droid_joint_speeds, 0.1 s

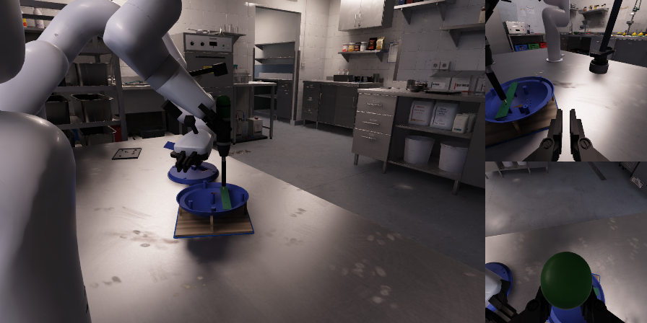R joints 80 -4 -24 132 -61 51 -73, 429 -2 219, 69 -15 -71, -20 -98 0, 33. L joints 5 40 -5 107 47 102 -158, 404 145 91, -68 -69 -24, -71 70 0, 10. Camera 101 -587 343, 54 79 -30, 83 -56 1

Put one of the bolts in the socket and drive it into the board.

[-0.02, 0.04, -0.01, -0.01, -0.01, -0.05, 0.01, 0.99, 0.00, 0.00, 0.00, 0.00, 0.00, 0.00, 0.00, 0.89]
